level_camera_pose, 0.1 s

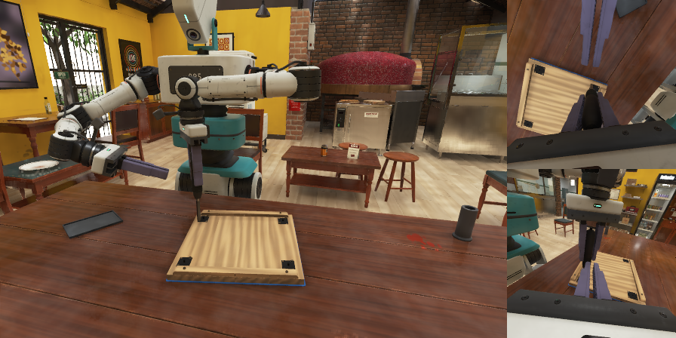R -253 258 741, 93 33 14, 15 0 -99, 7. L -166 285 769, 2 100 0, -43 1 90, 30. Base. Camera 440, 0 31 95, 100 -1 0
R437564435593533514515500401007 L459571442502600500457501590030 B500500500

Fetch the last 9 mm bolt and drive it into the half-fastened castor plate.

R437564435593533514515500401009 L459573442502600500457500590000
